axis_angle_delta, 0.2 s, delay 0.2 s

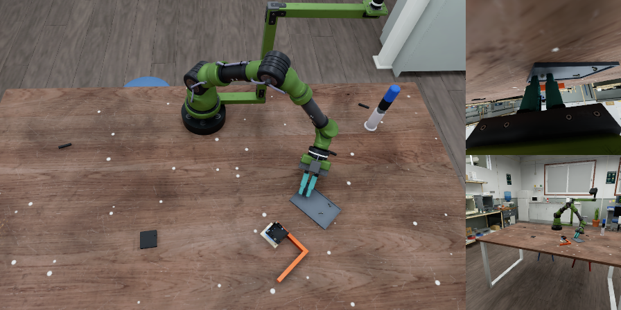R 337 342 22, 70 -30 -64, 39 92 0, 14. Camera 773 56 1013, -51 4 -86, 4 100 2

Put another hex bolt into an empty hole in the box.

gripper: 0.7
